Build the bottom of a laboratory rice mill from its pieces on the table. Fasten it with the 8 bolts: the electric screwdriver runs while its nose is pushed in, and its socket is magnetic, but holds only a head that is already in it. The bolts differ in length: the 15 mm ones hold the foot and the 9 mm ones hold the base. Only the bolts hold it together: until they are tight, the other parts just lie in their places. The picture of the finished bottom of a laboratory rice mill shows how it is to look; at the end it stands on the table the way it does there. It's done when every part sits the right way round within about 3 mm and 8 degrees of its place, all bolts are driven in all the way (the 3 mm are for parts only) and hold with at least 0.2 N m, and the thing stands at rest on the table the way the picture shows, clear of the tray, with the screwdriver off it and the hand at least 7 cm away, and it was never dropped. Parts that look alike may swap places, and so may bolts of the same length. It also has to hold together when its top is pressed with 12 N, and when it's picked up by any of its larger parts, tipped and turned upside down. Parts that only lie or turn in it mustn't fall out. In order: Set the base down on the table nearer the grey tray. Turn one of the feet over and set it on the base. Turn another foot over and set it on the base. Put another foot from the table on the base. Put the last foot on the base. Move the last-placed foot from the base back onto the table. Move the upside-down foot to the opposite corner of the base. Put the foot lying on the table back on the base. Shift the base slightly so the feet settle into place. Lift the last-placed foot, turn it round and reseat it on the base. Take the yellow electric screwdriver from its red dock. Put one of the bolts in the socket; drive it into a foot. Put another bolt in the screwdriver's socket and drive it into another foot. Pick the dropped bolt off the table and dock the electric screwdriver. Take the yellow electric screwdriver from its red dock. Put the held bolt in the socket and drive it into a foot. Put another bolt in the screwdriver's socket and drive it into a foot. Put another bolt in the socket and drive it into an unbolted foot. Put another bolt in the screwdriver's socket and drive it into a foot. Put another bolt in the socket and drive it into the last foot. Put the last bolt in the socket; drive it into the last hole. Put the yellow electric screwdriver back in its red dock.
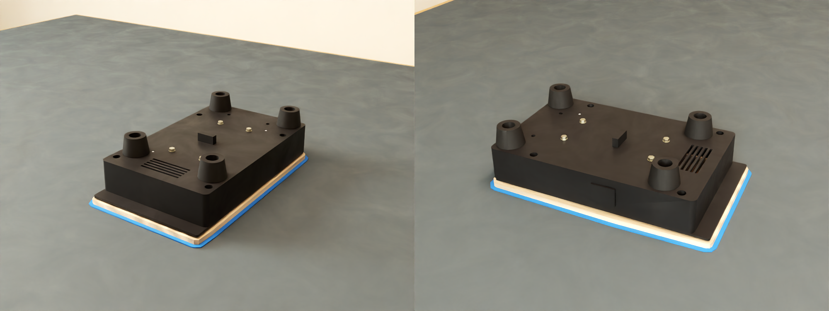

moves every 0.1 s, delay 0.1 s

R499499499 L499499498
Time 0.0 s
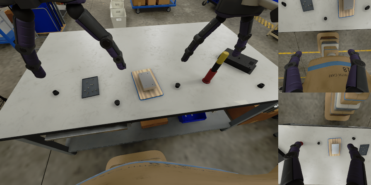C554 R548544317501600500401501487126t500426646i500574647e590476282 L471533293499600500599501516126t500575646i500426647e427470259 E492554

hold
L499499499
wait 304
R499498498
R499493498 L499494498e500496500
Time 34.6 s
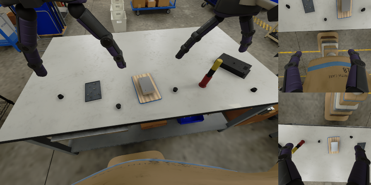C554 R548544318501600500401501487126t500405633i500593636e589476283 L471533294499600500599501516126t500575646i500426647e428470260 E492554

hold
hold
hold
B500498501
B498495503
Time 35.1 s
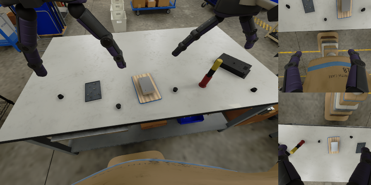C554 R548544318501600500401501487126t500399627i500602629e589476283 L471533294499600500599501516126t500575646i500426647e428470260 E492554

B496489506
B495483509
B493478513
B491473516
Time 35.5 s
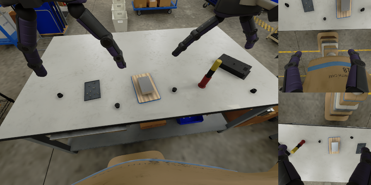C554 R548544318501600500401501487126t500399627i500602629e590476283 L471533294499600500599501516126t500575646i500426647e428470260 E492554

R501499499 B490468519
B489463521
L500499499 B488458523
B487455526
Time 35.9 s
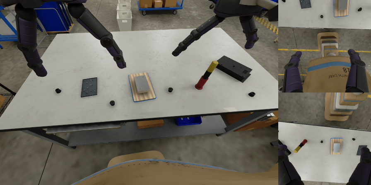C554 R548544318501600500401501487126t500399627i500602629e590476283 L471533294499600500599501516126t500575646i500426647e428470260 E492554

B486451528
B484447530
B483445531
B483444532
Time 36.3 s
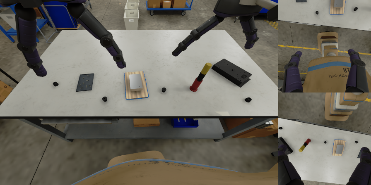C554 R548544318501600500401501487126t500399627i500602629e590476283 L471533294499600500599501516126t500575646i500426647e428470259 E492554

B484442533
B483440534
B482439535
B482438535
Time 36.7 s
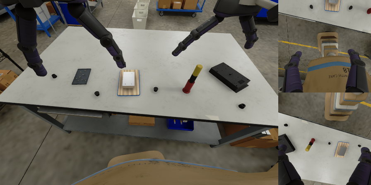C554 R548544318501600500401501487126t500399627i500602629e590476283 L471533294499600500599501516126t500575646i500426647e428470260 E492554

B483440534
B483443532
B483443532
B484446531
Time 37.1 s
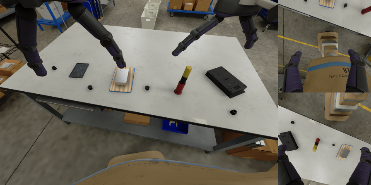C554 R548544318501600500401501487126t500399627i500602629e589476283 L471533294499600500599501516126t500575646i500426647e428470260 E492554

B485447530
B486451528
B486454526
B487459523
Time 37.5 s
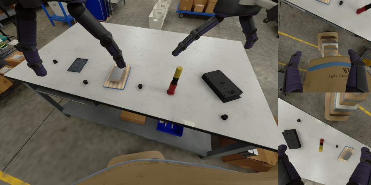C554 R548544318501600500401501487126t500399627i500602629e589476283 L471533294499600500599501516126t500575646i500426647e427470260 E492554

B489464521
B491468519
B492473515
B493479512
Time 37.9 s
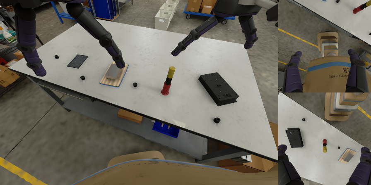C554 R547544318501600500401501487126t500399627i500602629e589476283 L471533294499600500599501516126t500575646i500426647e427470260 E492554

B495484509
B497489506
hold
hold
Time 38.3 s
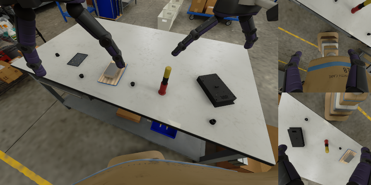C554 R547544318501600500401501487126t500399627i500602629e589476283 L471533294499600500599501516126t500575646i500426647e427470260 E492554

hold
hold
hold
hold
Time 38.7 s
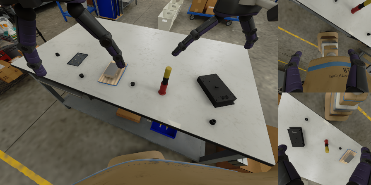C554 R548544318501600500401501487126t500399627i500602629e590476283 L471533294499600500599501516126t500575646i500426647e428470259 E492554

hold
hold
hold
hold
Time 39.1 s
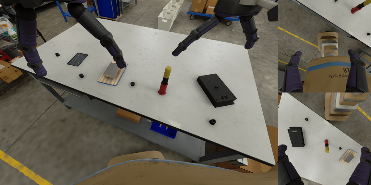C554 R548544318501600500401501487126t500399627i500602629e589476283 L471533294499600500599501516126t500575646i500426647e428470259 E492554

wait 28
R501500499i500499500
R505504502t500507505i500489508e502500499
R511511506t500515510i500477515e505500497
R520519511t500525514i500460518e510503498
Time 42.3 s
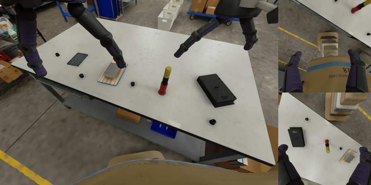C554 R550546319501600500401501487126t500403629i500596633e590476282 L471533294499600500599501516126t500575646i500426647e428470259 E492554

R528525514t500524512i500460514
R531528516501499500500t500496500i500510494
R532530518t500491498i500521492
R531531518i500522491
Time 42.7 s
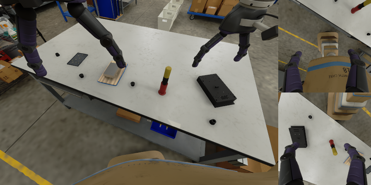C554 R561557326500600500401500486126t500418640i500573645e597480284 L471533294499600500599501516126t500575646i500426647e428470259 E492554

R531532518
R533533519501499499500e512518510
R534532519e512522512
R533532518
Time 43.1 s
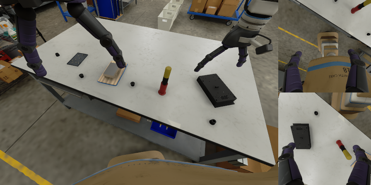C554 R576572334501600500401500485126t500413639i500586639e603488288 L471533294499600500599501516126t500575646i500426647e427470259 E492554

R532533518
R531533519501499500500e510529514
R532532519e510533514
R533531519
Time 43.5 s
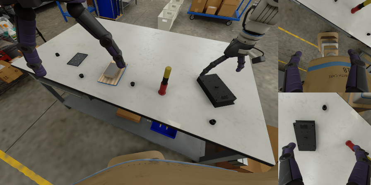C554 R590587342500600499401500484126t500414639i500586639e608500293 L471533294499600500599501516126t500575646i500426647e427470259 E492554

R533531519501499499500e503530513
R531530518e501532514
R531532517
R531532518e492532515
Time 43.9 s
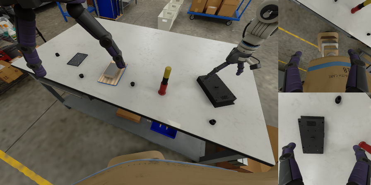C554 R604601350500600499401500483126t500414639i500586639e610513299 L471533294499600500599501516126t500575646i500426647e427470259 E492554

R530531518502499499500
R524529515e483535518
R518528511 Le501499503
R509527505
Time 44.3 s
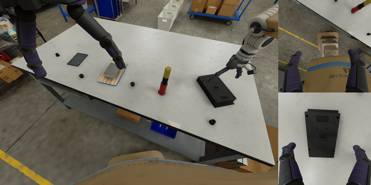C554 R616616357500600500402500482126t500414639i500586639e605527305 L471534294499600500599501516126t500575646i500426647e427471260 E492554

R503523501
R499514499
R498510498
hold
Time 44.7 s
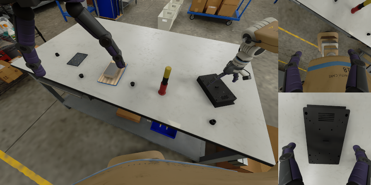C554 R618624358501600500402501482126t500414639i500586639e602535308 L471533294499600500599501516126t500575646i500426647e427470259 E492554

hold
hold
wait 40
R499499497
R499501497
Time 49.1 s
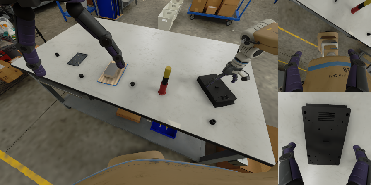C554 R618625359501600500402501482126t500414639i500586639e602536308 L471533294499600500599501516126t500575646i500426647e427470259 E492554

R498504498t500502501i500498501
R497507499t500507503i500491504
R498509499t500514506i500479508
R499509498500501500500t500524509i500463510
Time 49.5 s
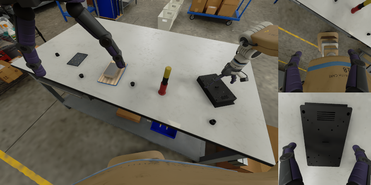C554 R618627359501600500402501482126t500416640i500584640e601538308 L471533294499600500599501516126t500575646i500426647e427470259 E492554

R499509497t500499501i500503500
R499508497
R500509497t500489496i500514496
R499504499t500496498i500506498
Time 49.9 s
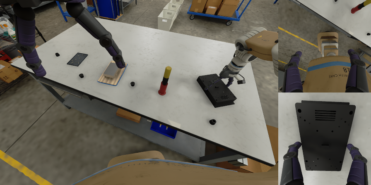C554 R618632359500600500401500483126t500423644i500575645e599542309 L471533294499600500599501516126t500575646i500426647e427470259 E492554

R498501498i500501500
hold
hold
Ri500499500
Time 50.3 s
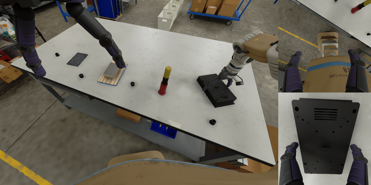C554 R618634359501600500401501483126t500419642i500581643e598543309 L471533294499600500599501516126t500575646i500426647e427470259 E492554

Rt500507504i500493503
hold
Rt500505503i500496503
Rt500502501i500497501
Rt500502500i500496501
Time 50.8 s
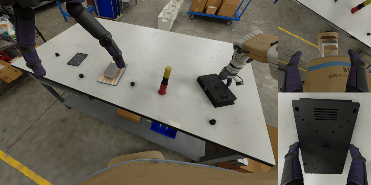C554 R618634359501600500401501483126t500425646i500575646e598543309 L471533294499600500599501516126t500575646i500426647e427470259 E492554

Rt500503500i500495500
Rt500502501i500495502
Rt500517505i500473506
Rt500532506i500450504
Rt500541505i500438500
hold
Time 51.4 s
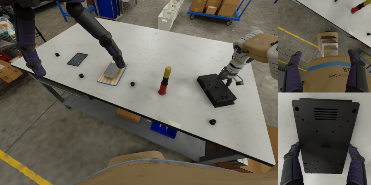C554 R618634359501600500401501483123t500429647i500569647e598543309 L471533294499600500599501516126t500575646i500426647e427470259 E492554

R499496497t500540504i500438498
R498494497
R498491497
R499488497
R499484497
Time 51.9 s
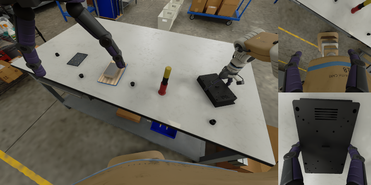C554 R618632359501600500401501483122t500430647i500569647e599542309 L471533294499600500599501516126t500575646i500426647e427470259 E492554

R498484497
hold
hold
R499498497
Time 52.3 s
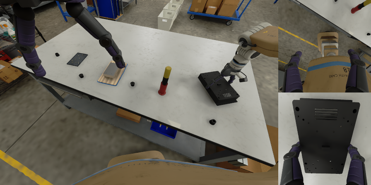C554 R618627359501600500401501483122t500430647i500569647e601538308 L471533294499600500599501516126t500575646i500426647e427470259 E492554

hold
hold
hold
hold
hold
hold
hold
hold
hold
hold
hold
hold
Ri500437497
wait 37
R498494498
R498489497
R498482497500499500500
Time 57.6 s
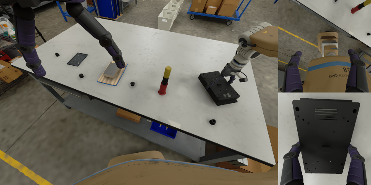C554 R618627359501600500401501483122t500430647i500569647e600538308 L471533294499600500599501516126t500575646i500426647e427470259 E492554

R498476497
R494472496500496500500
R489470496500491500500
R483469496500485500500i500437497
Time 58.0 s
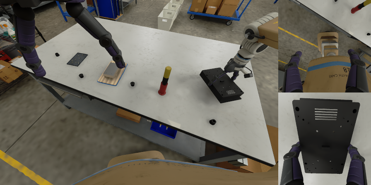C554 R617618359501600500402501480122t500430647i500569647e603531307 L471533294499600500599501516126t500575646i500426647e427470259 E492554

R478468497500479500500
R476468498499476500500
R475469498499476500500
R475470499500476500500
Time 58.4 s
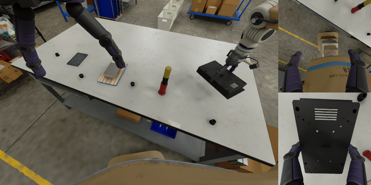C554 R609606358501600501412501453122t500430647i500569647e604522305 L471533294499600500599501516126t500575646i500426647e427470259 E492554

R476472498500476501500
R476476498499476501500
R476479498499476500500e485484502
R476482498500476500500
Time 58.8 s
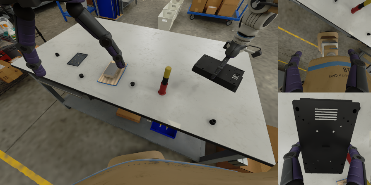C554 R599594359500600501434501425122t500430647i500569647e601514305 L471533294499600500599501516126t500575646i500426647e427470259 E492554

R476482498500475500500
R476483498500476500500
R475483498500476500500
R475484498500477500500
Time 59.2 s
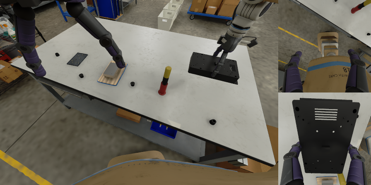C554 R588587359500600501466501406122t500430647i500569647e596507305 L471533294499600500599501516126t500575646i500426647e427470259 E492554

R474484498500477501500
R473484497500476501500
R475484497500476500500
R475484498500475500500
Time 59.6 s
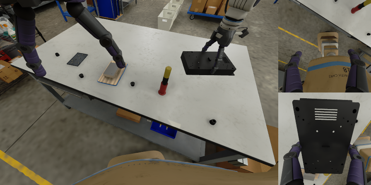C554 R578581359499600501501501400122t500430647i500569647e590503305 L471533294499600500599501516126t500575646i500426647e427470259 E492554

R474485498500476500500
R474486498500476500500
R475487499500476500500t500539504
R476489498500476500500
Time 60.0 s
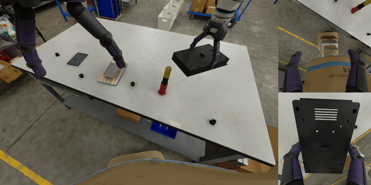C554 R567576359500600500538500407122t500430647i500569647e582498305 L471533294499600500599501516126t500575646i500426647e428470259 E492554

R476492497500476500500
R476495498500476501500
R476496498500476501500
R476497498500477500500i500436497
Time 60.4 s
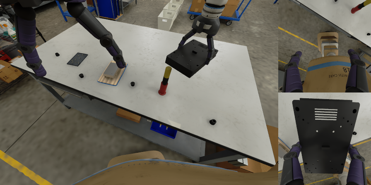C554 R557573359499600500568500427122t500430647i500569647e575496305 L471533294499600500599501516126t500575646i500426647e428470259 E492554

R478498498500479500500
R483498499500483500500
R488498499500489500500
R494498498500494500500
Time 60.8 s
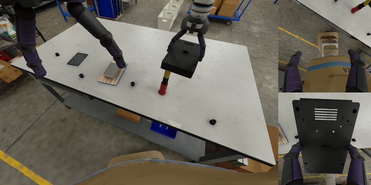C554 R548572359500600499588500452122t500430647i500569647e567495305 L471533294499600500599501516126t500575646i500426647e428470259 E492554

hold
hold
R499499498
hold
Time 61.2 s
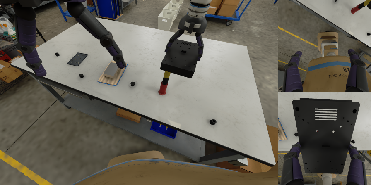C554 R546572359500600499590500457122t500430647i500569647e566495305 L471533294499600500599501516126t500575646i500426647e428470259 E492554

B502503501
R500498498 B507511504
B514524509
B521535513
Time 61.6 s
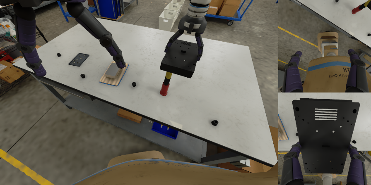C554 R546572359499600499590501456122t500430647i500569647e566495305 L471533294498600500599502516126t500575646i500426647e428470259 E492554

B526543516
B528548517
B527546517
B524540515
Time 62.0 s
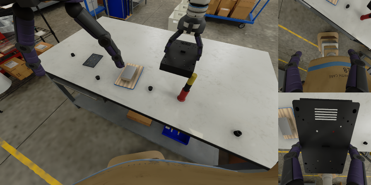C554 R546573359500600499590500456122t500430647i500569647e569495303 L471533294499600499599501516126t500575646i500426647e431470258 E492554

B519531512
B511518507
B506510503
B509512504
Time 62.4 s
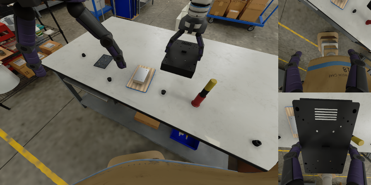C554 R547572358500600499590500456122t500430647i500569647e568494304 L472533293499600500599501516126t500575646i500426647e430470258 E492554

B517522509
B525533514
B530541516
B532544517
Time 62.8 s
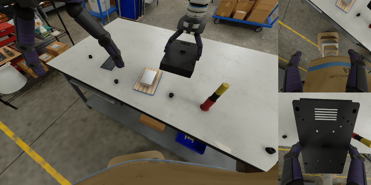C554 R545573359499600499590500456122t500430647i500569647e567495304 L470533294499600499599501516126t500575646i500426647e429470259 E492554

B531542517
B528538515
Rt500538504 B521528511
B513516507
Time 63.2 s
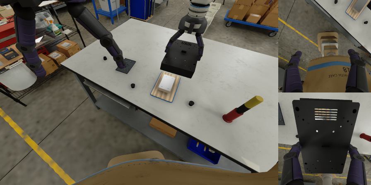C554 R547572358500600499590500456122t500430647i500569647e569495303 L471533293499600500599501516126t500575646i500426647e430470258 E492554

hold
hold
hold
hold
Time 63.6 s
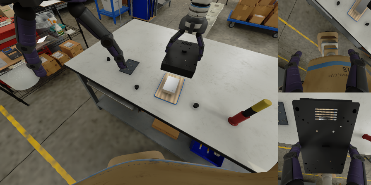C554 R547572358499600499590500456122t500430647i500569647e566494305 L472533293499600500599501516126t500575646i500426647e428470259 E492554

hold
hold
hold
hold
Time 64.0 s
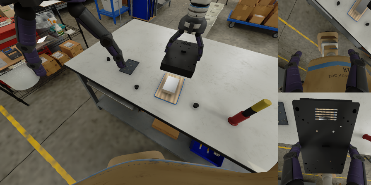C554 R546572359500600499590500456122t500430647i500569647e566495305 L471533294499600499599501516126t500575646i500426647e428470259 E492554

hold
hold
hold
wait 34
R500503499
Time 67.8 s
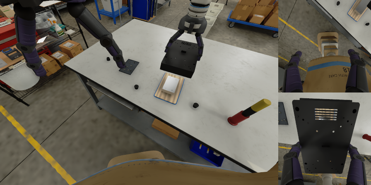C554 R546572359500600499590500456122t500430647i500569647e566495305 L471533294499600500599501516126t500575646i500426647e428470259 E492554

R500510500
R501521501e503518510
R502533502
R502541504501501500500e505531515
